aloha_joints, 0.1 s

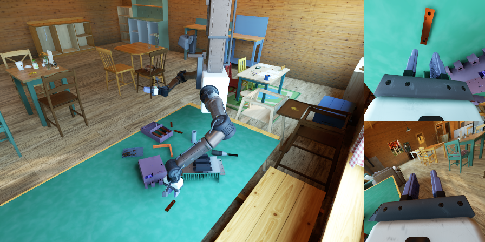R joints 54 57 -77 125 -41 -54 -68, 551 -207 268, 96 23 18, 26 -95 -16, 30. L joints 51 101 -87 85 102 -56 39, 259 726 75, 0 0 -100, 85 -52 0, 30. Torso joints 300. Base. Camera 203 1525 1024, 2 -85 -53, -100 -2 0
[0.897, 1.760, -1.517, 1.485, 1.773, -0.978, 0.686, 0.32, 0.948, 0.998, -1.345, 2.178, -0.715, -0.941, -1.191, 0.31, 0.300, 0.000, 0.000, 0.000]

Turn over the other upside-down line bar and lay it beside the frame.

[0.885, 1.744, -1.536, 1.474, 1.777, -0.948, 0.685, 0.32, 0.948, 0.999, -1.345, 2.178, -0.715, -0.940, -1.191, 0.31, 0.300, 0.000, 0.000, 0.000]
